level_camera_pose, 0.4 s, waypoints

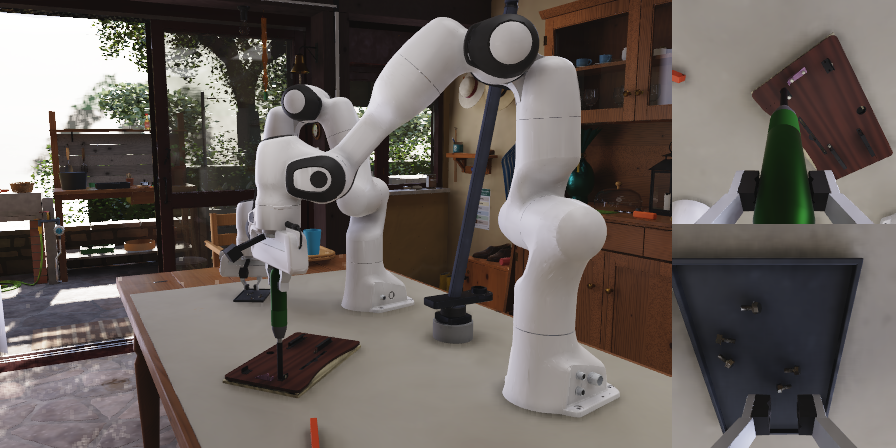R -283 457 1839, -1 100 0, -100 -1 9, 18. L -117 268 1110, -2 100 -1, -49 -1 87, 33. Camera 487, 0 14 99, 100 1 0
R429614710499600500400499509018 L471567528498600499451499587033

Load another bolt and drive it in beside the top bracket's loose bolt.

L471568528497600500451498587000
